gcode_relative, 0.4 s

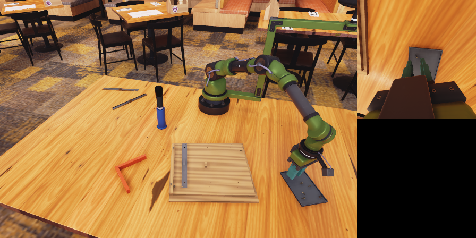R 403 376 41, -8 -8 -99, -69 72 0, 22. Camera 1059 164 720, -75 -26 -60, -31 95 -2

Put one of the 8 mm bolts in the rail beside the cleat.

G91 G1 X0.6 Y1.9 Z-0.4
